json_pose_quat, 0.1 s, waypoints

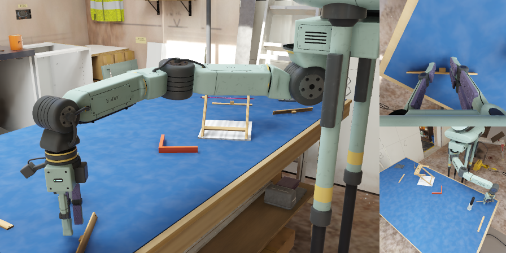R 498 618 48, 0 -1 -100, 61 -79 1, 32. Base. Camera -184 1107 529, 56 -77 -32, -81 -59 -1
{"arm": {"position": [0.498, 0.618, 0.048], "rotation": [0.004, 0.947, 0.321, 0.000], "gripper": 0.032}, "base": [0.000, 0.000, 0.000]}

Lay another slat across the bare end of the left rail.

{"arm": {"position": [0.497, 0.616, 0.040], "rotation": [0.004, 0.949, 0.314, -0.002]}}
